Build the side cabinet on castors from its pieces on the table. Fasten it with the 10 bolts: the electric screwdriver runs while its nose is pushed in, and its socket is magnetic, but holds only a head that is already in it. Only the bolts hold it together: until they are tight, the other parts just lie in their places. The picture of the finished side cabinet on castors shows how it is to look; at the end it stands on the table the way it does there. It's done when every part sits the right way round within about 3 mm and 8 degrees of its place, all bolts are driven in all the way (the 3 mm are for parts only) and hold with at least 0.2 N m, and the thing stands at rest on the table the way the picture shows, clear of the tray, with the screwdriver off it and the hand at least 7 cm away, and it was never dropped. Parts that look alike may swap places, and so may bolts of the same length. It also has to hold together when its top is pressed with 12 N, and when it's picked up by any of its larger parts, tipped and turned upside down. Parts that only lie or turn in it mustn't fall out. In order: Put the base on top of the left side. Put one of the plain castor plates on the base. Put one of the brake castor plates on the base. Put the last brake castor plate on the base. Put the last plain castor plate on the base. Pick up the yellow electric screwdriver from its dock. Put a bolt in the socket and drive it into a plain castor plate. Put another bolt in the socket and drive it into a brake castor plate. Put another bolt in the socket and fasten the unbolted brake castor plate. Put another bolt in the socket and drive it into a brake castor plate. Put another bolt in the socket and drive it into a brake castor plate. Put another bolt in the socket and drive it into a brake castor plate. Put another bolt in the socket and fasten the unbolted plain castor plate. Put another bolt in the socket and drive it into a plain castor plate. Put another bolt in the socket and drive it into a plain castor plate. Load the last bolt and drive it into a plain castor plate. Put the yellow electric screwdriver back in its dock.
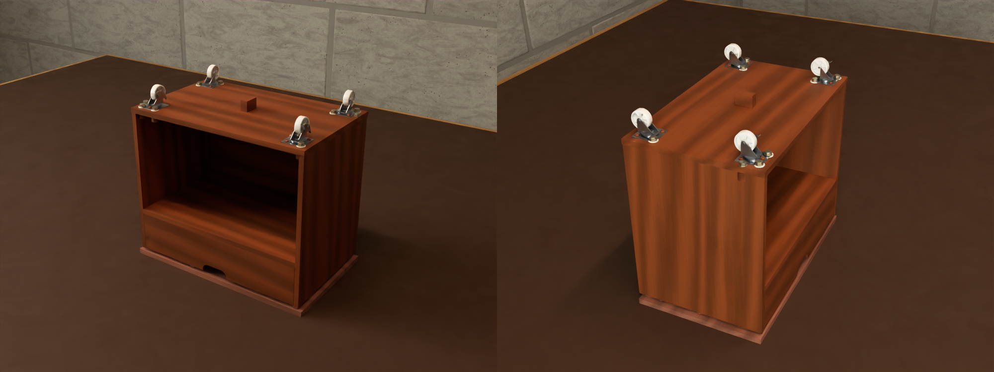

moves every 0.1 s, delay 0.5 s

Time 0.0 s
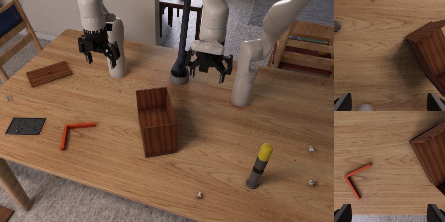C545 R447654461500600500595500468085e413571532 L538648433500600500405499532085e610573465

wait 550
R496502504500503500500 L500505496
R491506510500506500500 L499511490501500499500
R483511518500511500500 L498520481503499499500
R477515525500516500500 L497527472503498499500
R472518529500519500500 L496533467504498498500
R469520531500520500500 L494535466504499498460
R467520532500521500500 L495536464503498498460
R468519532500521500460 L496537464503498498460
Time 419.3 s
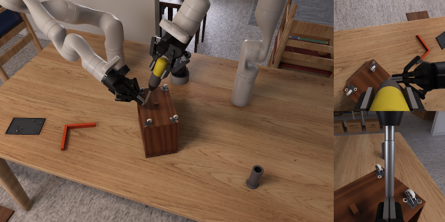C545 R483680441579543456452500412000e361614518 L499638430454588490423466554037e596565488

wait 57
R501500500500500499514
R501500500500500499511
hold
hold
hold
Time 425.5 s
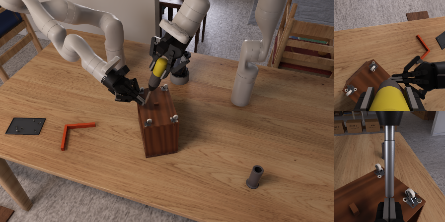C545 R483681441579543456452500412000e361615517 L499638430454588490423466554037e596565488

R497501502
R493500504
R486498507
R479497510503501500500
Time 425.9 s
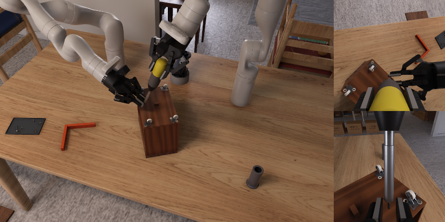C545 R483681441579543456452500412017e360615517 L498638431454588490423466554037e596565488

R472497512508504498500 L498499500499501499500
R467499513514508496500 L496499499497504497500
R462502512520511495500 L492499498495508494500
R459506510524514494500 L489498496493511492500
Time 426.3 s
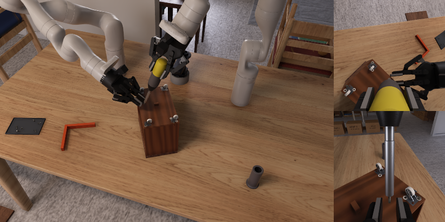C545 R481681442579543456452500412017e359616519 L498638431454588490423466554037e596565488

R457509507526516494500e521467525 L486499495491513490500
R457511506526516494500 L485500495490515488500
R457512506525517494500 L486504496491514489500
R457513506525518494493 L489508497493511491500
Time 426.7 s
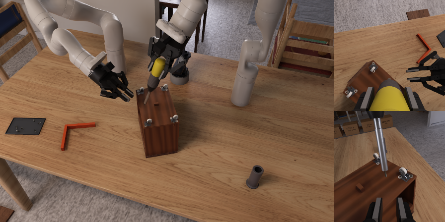C545 R468680447577547457445515418017e357611532 L497638430457589489424470558037e595565487

R457513506524519495500 L494511498496507495500
R455513506524520495500 L498510499498503498500
R455513505523520495504 L500507499
R456513503523521495500 L500504499
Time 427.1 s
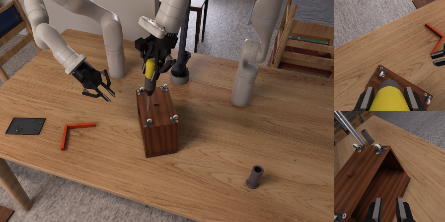C545 R450684450571556458431547445017e364598544 L491639428469594485435491575037e588568476

R457514503522521496500
R458515504521521496500
R459515505521522496500
R461515505520522497500
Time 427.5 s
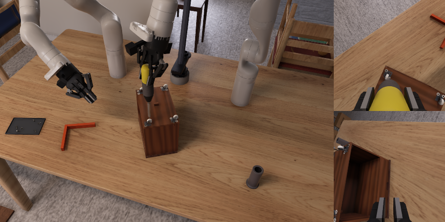C545 R431689453565565460426566487010e372590547 L489644427475595482441499581037e582570472

R460515504519522498500
R459515503518523497500
R460515503517523497500
R461515503517523498500
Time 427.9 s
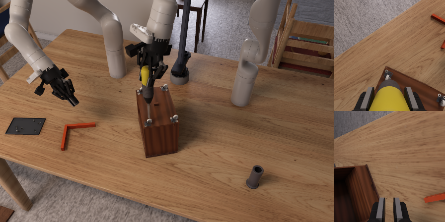C545 R412695454557573463434568532010e378586543 L489644427474595482441499581037e582571472

R462514503516523498500
R461514502515524498500
R462515503515524499500
R463515502514524499500
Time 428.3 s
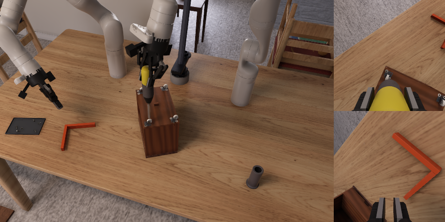C545 R395702456549580466455557569010e380585537 L489644427474595482441499581037e582570472

R462516502513525499500
R462516503513525499500
R463515502512525500500
R464517503512526500500
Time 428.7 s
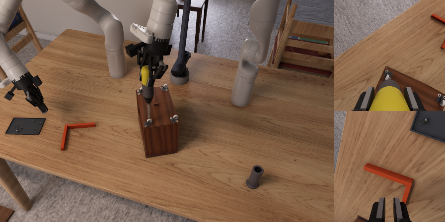C545 R378708457541586470486538591010e380588530 L489644427474595482441499581037e582570472

R464519503511526500500
R465520503510526500500
R468521503509525501500
R473520502508522501500
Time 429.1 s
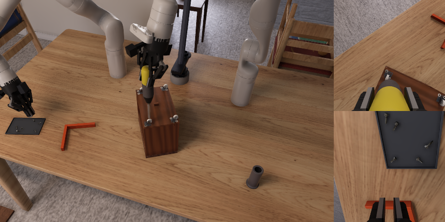C545 R361714458532591474522519596010e379591522 L489644427474595482441499581037e582570472

R481515501505516501500
R489509501503510501500
R496504500
hold
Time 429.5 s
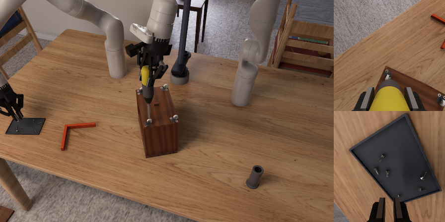C545 R346723459523595479558504582010e378598514 L489644427474595482441499581037e582570472

hold
hold
hold
hold
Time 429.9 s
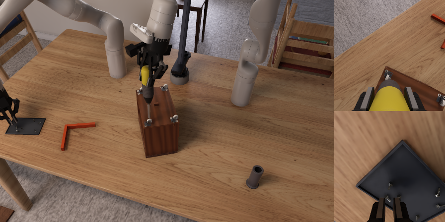C545 R339728459518596481573500568010e376603508 L489644427474595482441499581037e582570472

hold
hold
hold
R500500500500501500500
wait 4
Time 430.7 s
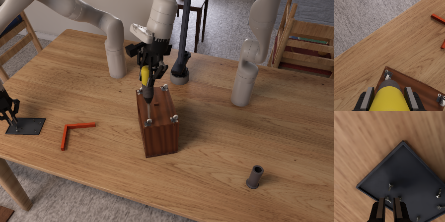C545 R339729459518597481573500568010e377603508 L489644427474595482441499581037e582570472

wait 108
R500501500499500499500
R501503499497500497500
R501506499494500494500e481508516 L500501501
R502508499490500492500 L500504501
R501509499489500491500 L500505501
R501508498490500491500 L500504500
